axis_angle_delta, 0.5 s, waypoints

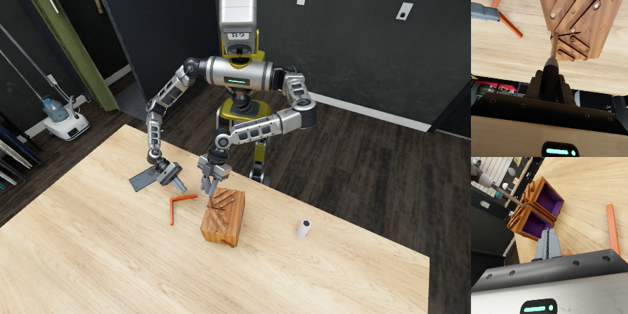R 528 -150 115, 46 81 -35, 61 -58 -54, 2. L 583 4 269, 50 -21 -84, 38 93 0, 29. Base. Camera 969 240 1000, -60 -18 -78, -25 97 -3

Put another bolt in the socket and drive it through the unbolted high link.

right position: 0.5 5.7 3.6; rotation: -0.10 -0.97 0.21 35.4; gripper: 0.0
left position: 0.0 -0.1 -0.7; rotation: 0.62 0.78 0.07 0.4; gripper: 2.0
base: 0.0 0.0 0.0
